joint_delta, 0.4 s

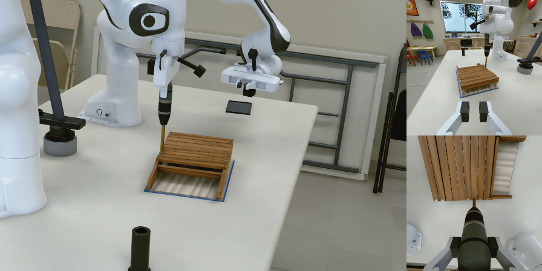R joints 23 -14 29 146 9 46 39, 330 -16 246, 0 0 -100, 11 -99 0, 37. L joints -52 29 30 126 49 93 31, 488 343 194, -20 -98 -7, -98 20 0, 14. Camera 830 -1692 751, -21 92 -34, 97 25 8

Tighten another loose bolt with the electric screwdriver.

R501502501503501495500465
